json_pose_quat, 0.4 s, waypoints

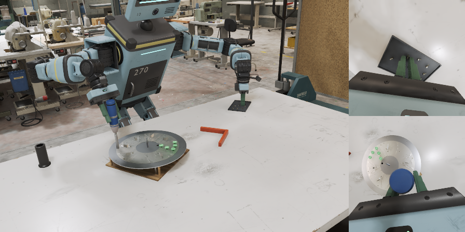R 507 -483 187, 51 0 -86, 0 -100 0, 34. L 531 314 15, 1 0 -100, 66 -75 0, 9. Base. Camera 1489 -1026 645, -69 60 -39, 67 74 -6
{"right": {"position": [0.507, -0.483, 0.187], "rotation": [0.001, -0.965, 0.001, -0.263], "gripper": 0.034}, "left": {"position": [0.531, 0.314, 0.015], "rotation": [0.001, 0.935, 0.354, 0.004], "gripper": 0.009}, "base": [0.000, 0.000, 0.000]}

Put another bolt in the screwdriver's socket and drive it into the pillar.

{"right": {"position": [0.507, -0.483, 0.183], "rotation": [0.000, -0.966, 0.002, -0.259], "gripper": 0.000}, "left": {"position": [0.531, 0.314, 0.014]}}
